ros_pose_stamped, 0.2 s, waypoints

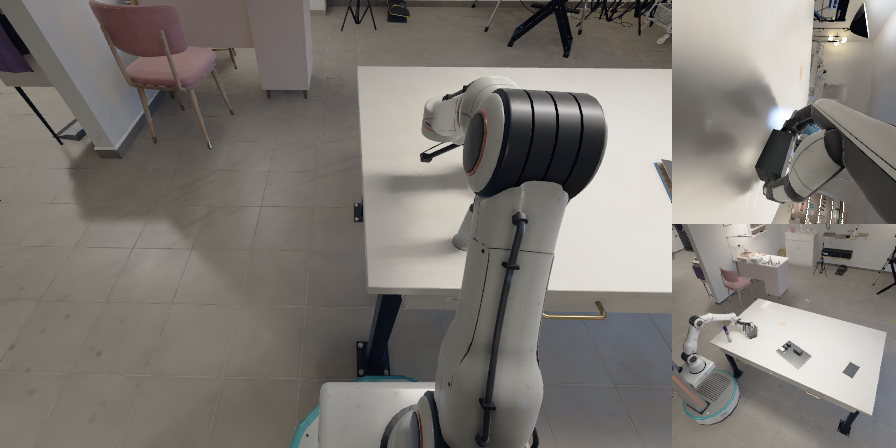R 629 -312 35, -48 -66 -57, 81 -59 0, 90, tips 21 9 177, 34 120 178, 9 120 178, -14 57 94, -30 56 84. Base. Head 0 50. Camera 19 156 592, 64 0 -77, 0 -100 0
pose: {position: {x: 0.6286, y: -0.3120, z: 0.0346}, orientation: {x: 0.790, y: 0.403, z: -0.412, w: 0.209}}
gripper: {position: 0.0896}
thumb: {thumb_x: 0.0213, thumb_y: 0.0094, thumb_z: 0.1768}
index: {index_x: 0.0338, index_y: 0.1203, index_z: 0.1780}
middle: {middle_x: 0.0091, middle_y: 0.1204, middle_z: 0.1779}
ring: {ring_x: -0.0142, ring_y: 0.0570, ring_z: 0.0939}
little: {little_x: -0.0300, little_y: 0.0556, little_z: 0.0844}
base: {forward: 0.0000, left: 0.0000, turn_left: 0.000}
head: {pan: 0.000, tilt: 0.874}

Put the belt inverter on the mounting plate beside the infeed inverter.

gripper: {position: 0.0843}
thumb: {thumb_x: 0.0213, thumb_y: 0.0112, thumb_z: 0.1768}
index: {index_x: 0.0339, index_y: 0.1187, index_z: 0.1780}
middle: {middle_x: 0.0091, middle_y: 0.1187, middle_z: 0.1780}
ring: {ring_x: -0.0142, ring_y: 0.0571, ring_z: 0.0940}
little: {little_x: -0.0304, little_y: 0.0553, little_z: 0.0844}
